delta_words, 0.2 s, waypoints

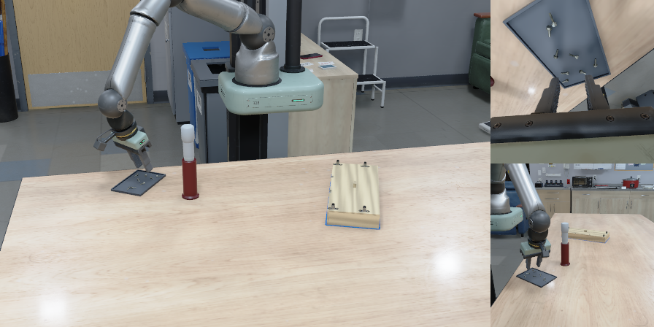R -294 721 1676, 26 92 29, -74 0 67, 36. Base. Camera 771, 0 39 92, 100 0 0

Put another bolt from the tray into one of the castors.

R right 0 tipaway 3 cw 8 tipright 3
